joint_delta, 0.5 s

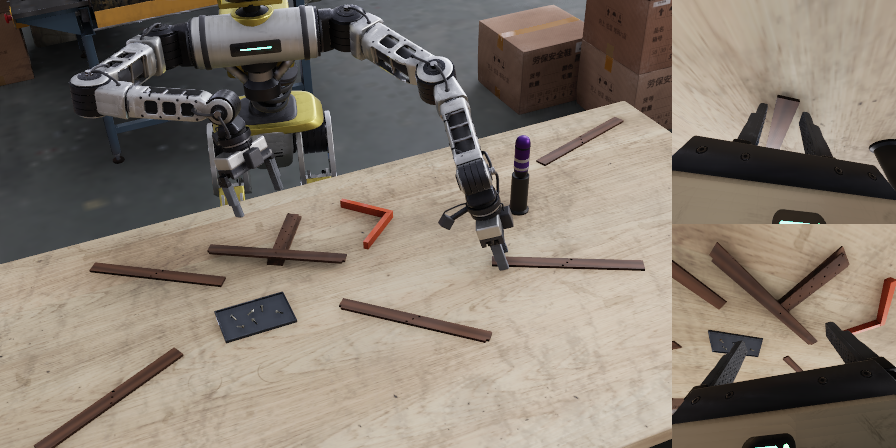R joints 96 27 -95 103 85 -71 32, 457 -22 146, 21 22 -95, -71 70 0, 110. L joints 82 38 -104 38 82 -71 -97, 583 478 18, 6 30 -95, -98 22 0, 46. Torso joints 339. Base. Camera 1942 78 1139, -81 3 -59, 9 99 -7

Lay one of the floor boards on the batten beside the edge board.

L495495502491500504497469 B500500500
